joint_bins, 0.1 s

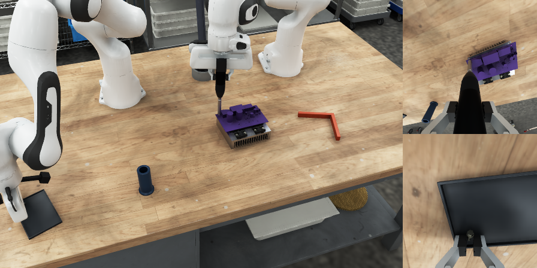R joints -24 39 -15 117 21 27 22, 504 -736 15, 0 0 -100, 97 23 0, 9. L joints 27 -1 29 139 -4 38 39, 338 -50 220, 8 -3 -100, 34 94 0, 34. Camera 1307 -427 917, -70 22 -68, 30 95 0

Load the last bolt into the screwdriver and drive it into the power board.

128 128 128 128 128 128 128 31 128 128 128 128 128 128 128 0
